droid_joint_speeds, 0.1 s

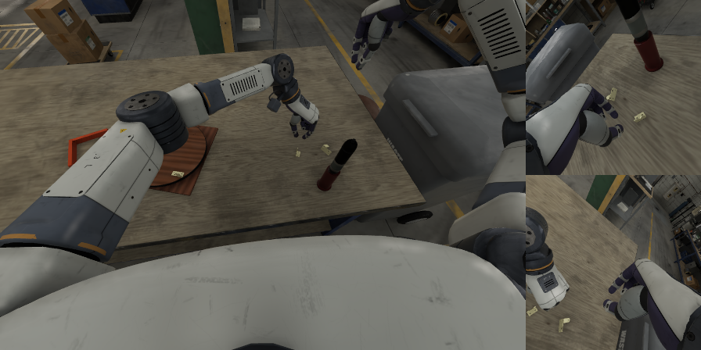R joints 79 60 -47 111 69 -97 41, 540 -299 293, 0 0 -100, 100 0 0, 4, tips 15 33 124, 16 61 125, 6 44 74, -10 40 66, -21 40 59. L joints 80 -7 -87 54 110 -66 -59, 519 -193 67, -1 1 -100, 38 92 0, 4, tips 15 -33 124, 16 -61 125, 6 -43 74, -10 -40 66, -21 -39 59. Torso joints 594. Base. Camera 116 -8 528, 49 -6 -87, -13 -99 0

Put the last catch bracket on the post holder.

[0.01, -0.01, 0.00, 0.00, -0.01, -0.01, 0.01, 0.96, 0.000, 0.000, 0.000, 0.000, 0.000, 0.000, 0.000, 0.000, 0.000, 0.000, 0.000, 0.000, 0.000, 0.000, 0.000, 0.00, 0.01, 0.00, 0.01, 0.00, 0.00, 0.00, 0.96, 0.000, 0.000, 0.000, 0.000, 0.000, 0.000, 0.000, 0.000, 0.000, 0.000, 0.000, 0.000, 0.000, 0.000, 0.000, -0.001, 0.000, 0.000, 0.00]
